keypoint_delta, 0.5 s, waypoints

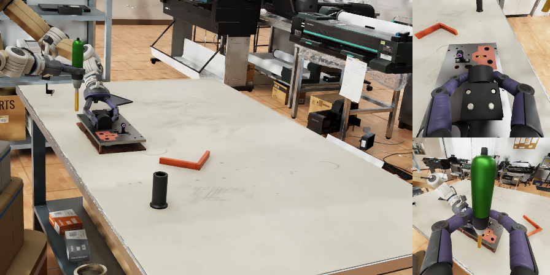R -367 428 1781, 56 22 80, 82 0 -58, 27, tips 0 -22 146, 0 21 146. L -300 629 1917, 35 56 -75, -91 -1 -42, 41, tips 0 28 146, 0 -29 146. Base. Camera 1457, 3 33 94, 100 -8 0

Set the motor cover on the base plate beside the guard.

R499499500512500491489500508t500528488i500460478 L501499500487502495509502505t500509500i500493500 B500500500
